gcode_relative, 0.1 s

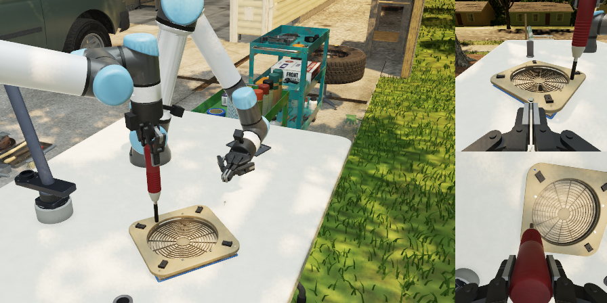R 308 55 233, 1 1 -100, 85 -53 0, 35. L 430 265 94, 0 -98 -18, -100 0 0, 2. Camera 871 -792 732, -35 83 -44, 92 39 1

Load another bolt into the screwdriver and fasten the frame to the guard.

T1 G91 G1 X0.0 Y0.0 Z0.0 A0.0 B0.0 C0.0 S25.7
T2 G91 G1 X0.0 Y0.0 Z0.0 A0.0 B0.0 C0.0 S0.0
